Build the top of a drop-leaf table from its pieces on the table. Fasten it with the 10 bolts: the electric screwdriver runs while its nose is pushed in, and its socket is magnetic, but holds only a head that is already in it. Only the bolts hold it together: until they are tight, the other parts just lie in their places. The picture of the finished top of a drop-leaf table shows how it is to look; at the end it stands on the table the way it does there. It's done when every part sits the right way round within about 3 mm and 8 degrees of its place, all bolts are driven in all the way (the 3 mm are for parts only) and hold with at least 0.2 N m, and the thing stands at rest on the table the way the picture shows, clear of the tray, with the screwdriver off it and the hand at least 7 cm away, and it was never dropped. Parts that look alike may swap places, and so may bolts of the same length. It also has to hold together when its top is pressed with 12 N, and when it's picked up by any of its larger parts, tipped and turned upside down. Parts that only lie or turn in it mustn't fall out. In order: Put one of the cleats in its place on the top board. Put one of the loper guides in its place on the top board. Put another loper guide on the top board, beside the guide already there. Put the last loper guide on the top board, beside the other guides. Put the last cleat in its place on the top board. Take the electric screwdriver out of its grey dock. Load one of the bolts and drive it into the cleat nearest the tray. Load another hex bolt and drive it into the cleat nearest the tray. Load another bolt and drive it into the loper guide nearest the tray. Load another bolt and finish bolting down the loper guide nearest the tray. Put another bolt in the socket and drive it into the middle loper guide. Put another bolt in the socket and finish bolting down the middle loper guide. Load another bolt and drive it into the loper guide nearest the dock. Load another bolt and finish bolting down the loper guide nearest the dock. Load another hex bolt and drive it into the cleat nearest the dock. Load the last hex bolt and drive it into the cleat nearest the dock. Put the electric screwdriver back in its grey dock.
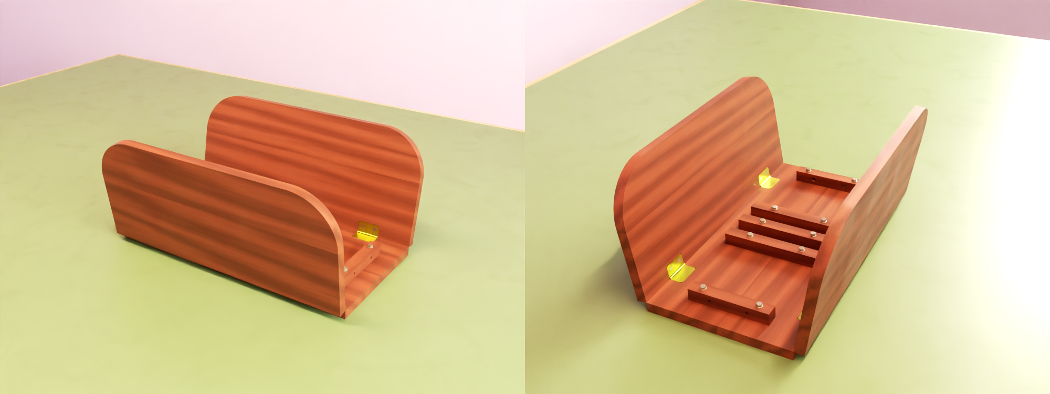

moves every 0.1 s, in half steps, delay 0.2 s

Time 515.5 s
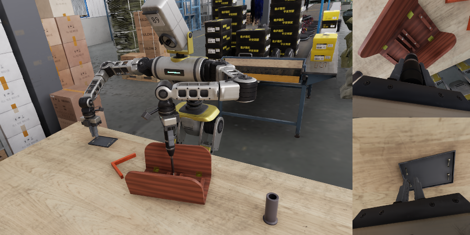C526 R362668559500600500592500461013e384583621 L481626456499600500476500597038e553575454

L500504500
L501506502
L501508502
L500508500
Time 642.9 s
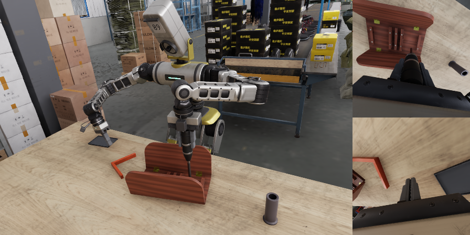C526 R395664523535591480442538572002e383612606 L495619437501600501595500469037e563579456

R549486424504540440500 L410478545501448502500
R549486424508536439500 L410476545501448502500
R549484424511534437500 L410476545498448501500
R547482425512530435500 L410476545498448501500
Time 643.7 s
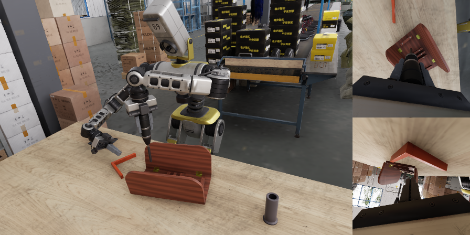C526 R417657489580537453533538587002e392632584 L455609457500600501589499546037e526570457

R530488447515506451500 L414480543499448503500
R522490463510504466500 L421486540498452501500
R510494481504502483500 L447506528500470500500
L475524512501486502500
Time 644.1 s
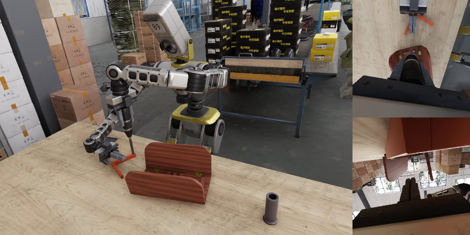C526 R425654475586506449551506586002e401638570 L436605467499600501564500577037e507566466

R502500499500500500500 L494520500
hold
hold
hold
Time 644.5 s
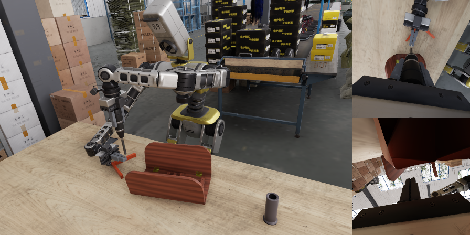C526 R426653472586500448552500586002e403639568 L428608471499600501552500586037e500567470

hold
hold
hold
L500498500
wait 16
R500500500500500500509
R506498498
R513494495
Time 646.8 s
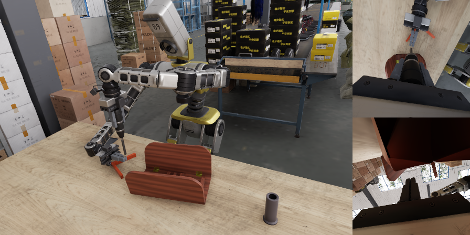C526 R426653473586500448552500586002e403639568 L428608471499600501552500585037e500567470

R515490494
R511488495
R506488498
R502488499
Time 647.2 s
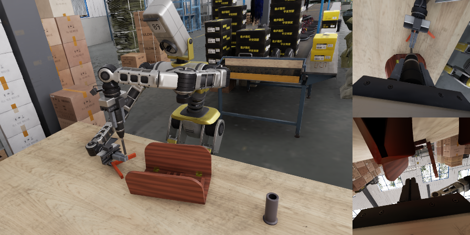C526 R428652472586500448552500586002e403639567 L428608471499600501552500585037e500567470

R500490500
R498490501
R497480499
R497472499
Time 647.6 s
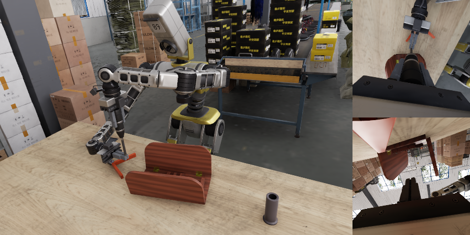C526 R429650471586500448552500586002e403639568 L428608471499600501552500585037e500567470

R497480499
hold
L501506502499500498500
hold
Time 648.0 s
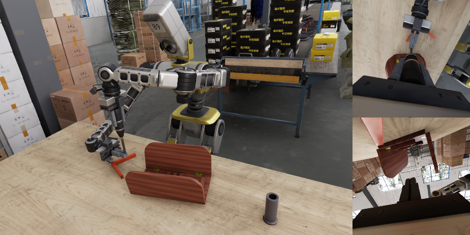C526 R428647471586501448552500586003e402638568 L428607471498600501552500586037e500567470

R502500499
R502508499
R502508499
hold
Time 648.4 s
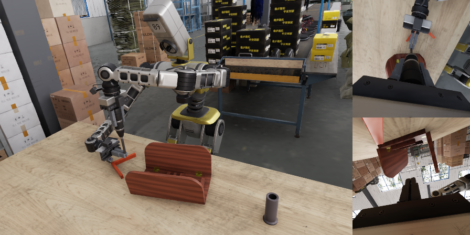C526 R428647471586501448552500586003e402638568 L428607471499600500552500586037e500567471

R501500502
hold
hold
L500500500
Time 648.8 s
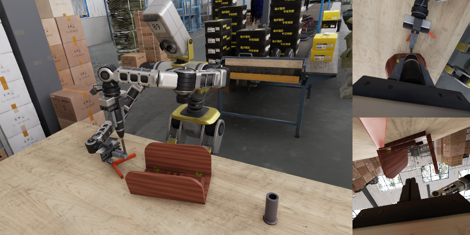C526 R429648471586500448552500586002e402639568 L428608471499600500552500586037e500567471

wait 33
R500500500500500500514
R500500500500500500512
hold
hold
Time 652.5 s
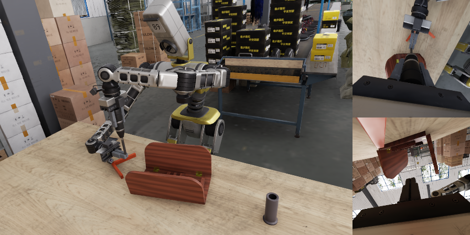C526 R429648471586500448552500586006e402639568 L428608471499600501552500586037e500567471

hold
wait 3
R499500503 L500494500
R483500511 L500478500
R464498523 L504460498500498500500
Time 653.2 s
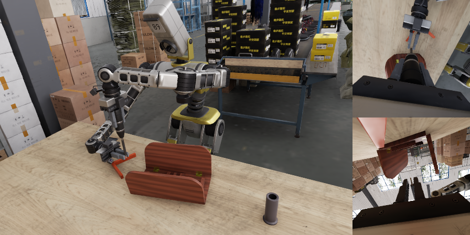C526 R429648471586500448552500586014e402639568 L428608471499600501552500586037e500567470

R460486535507500512500 L527462493498486501500
R469472547518500527500 L555476486498470501500
R488456555526500543500 L580494479500458500500e579492455
R504448559533498554500 L592508476502450499500
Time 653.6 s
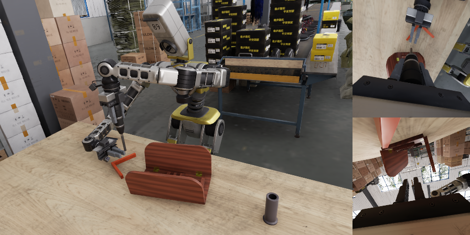C526 R423647476586504448552500586014e399637572 L431603471499600500548500588037e501564470

R510442561535498559500 L596518476502448499500
R508442562535500559500 L596520476502448499500
R504442563537500559500 L595520474500448500500
R505440565537500559500 L595518474499448498500
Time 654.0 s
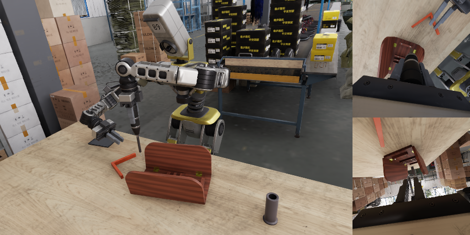C526 R422636488576547455551500586014e385621584 L449604466499600500514500599037e520564460

R503436566537500559500 L595518474501448497500
R500436565537498559500 L595518474502448499500
R500434563537498559500e496422431 L595518474500448500500
R501436560535500555500e500404437 L593518475500448500500
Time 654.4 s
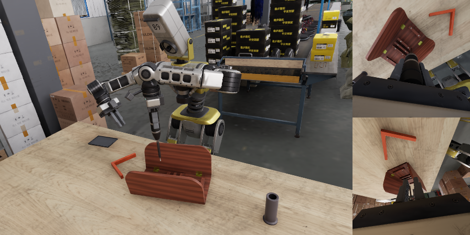C526 R423623503545585472552500586014e378603582 L470608460499600499475500597037e542567455

R500446548528500543500e505408453 L593518475502448499500
R501462534521498530500e507430469 L595520474501448497500
R501480519511498517500 L595520474499450498500e586526530
Re503488492 L589520475500452500500
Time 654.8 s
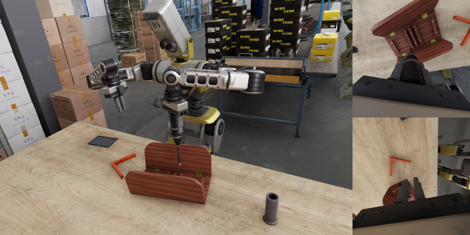C526 R422610515508600495552501585014e378585570 L491613454499600499439500579037e563570457

R498498501502500499500 L564524483502466499500
L533526491500482500500
L512522497499492498500
R500500500
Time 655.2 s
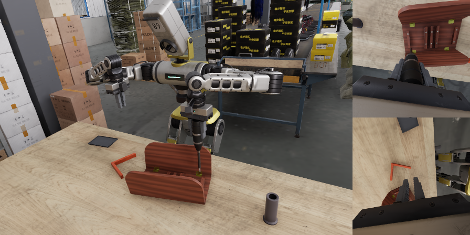C526 R423607517500600500551500586014e378580568 L510618449499600500416500554037e580575463

hold
hold
hold
hold
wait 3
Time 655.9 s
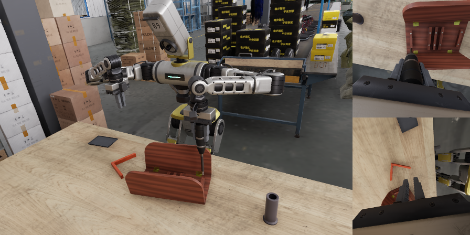C526 R422607517500600500551500586014e378580568 L511621449500600499414500552037e581576464

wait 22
L499502498
L500512494
L499520492
L498518494
L498510496
hold
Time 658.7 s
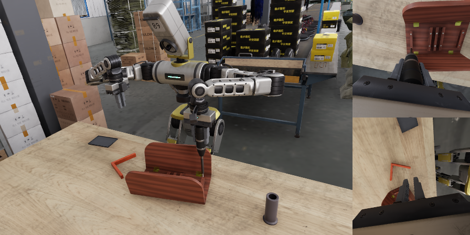C526 R422607517500600500551500586014e378580568 L511624448500600499414500552037e581577464

hold
hold
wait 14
L501502502
L501504502
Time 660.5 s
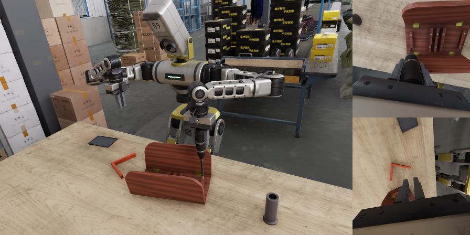C526 R422607517500600500551500586014e378580568 L511626447500600499414500552037e581577463

L500504500
L498506501
L498510501
L500498500
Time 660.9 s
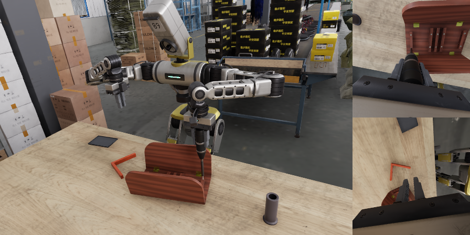C526 R422607517500600500551500586014e378580568 L511626448500600499414500552037e581578464

hold
hold
hold
hold
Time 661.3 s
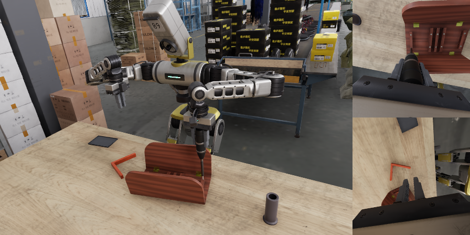C526 R422607517500600500551500586014e378580568 L511626448500600499414500552037e581578463

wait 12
L500498500
hold
L499496498
hold
L499498498
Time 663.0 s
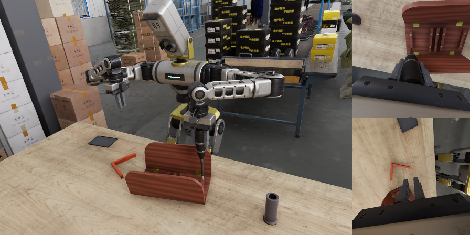C526 R422607517500600500551500586014e378580568 L511626447500600499414500552037e581578463

L500500500
L500502500
L500508500
L500512500
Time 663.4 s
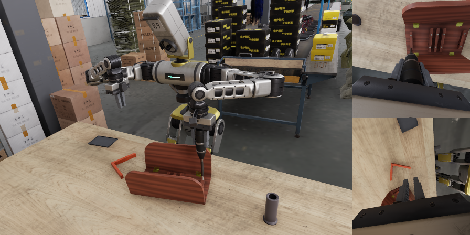C526 R422607517500600500551500586014e378580568 L511626447500600499414500552037e581578463

L500498500
hold
hold
hold
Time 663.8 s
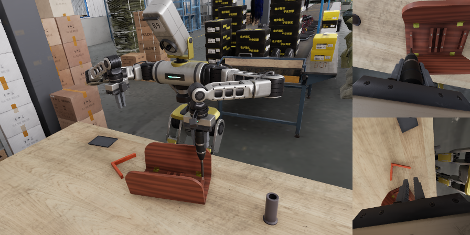C526 R422607517500600500551500586014e378580568 L511627447500600499414500552037e581578463

hold
hold
hold
hold
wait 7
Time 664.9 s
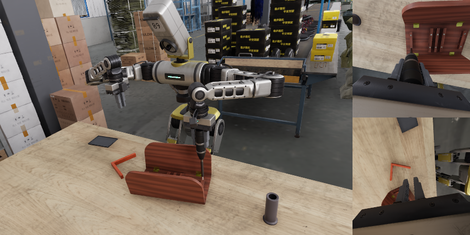C526 R422607517500600500551500586014e378580568 L511627447500600499414500552037e581578463

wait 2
L500504500
L501518502
L501526502
L501522502
L501518502
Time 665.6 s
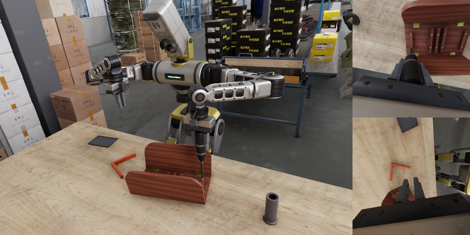C526 R422607517500600500551500586014e378580568 L511630447500600499414500552037e581578463

hold
L503510501
hold
hold
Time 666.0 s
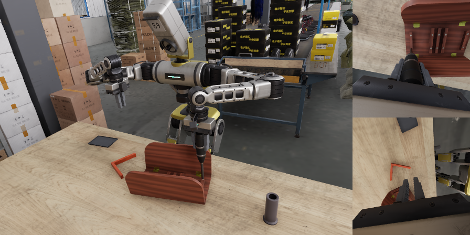C526 R422607517500600500551500586014e378580568 L511631447500600499414501551037e581579463

L503508503
hold
hold
hold
